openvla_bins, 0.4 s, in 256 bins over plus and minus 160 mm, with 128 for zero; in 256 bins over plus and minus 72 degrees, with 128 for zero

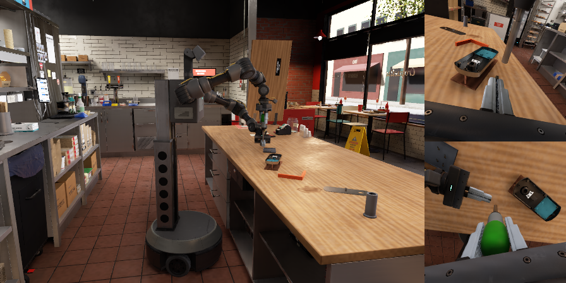R 344 -133 1963, 3 98 21, 50 17 -85, 35. L 355 22 2026, -8 41 -91, -100 -1 8, 2. Base. Camera 1272, 0 -98 -19

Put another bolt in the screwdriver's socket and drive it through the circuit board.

128 128 128 128 128 128 0 127 130 118 128 128 128 0 128 128 128
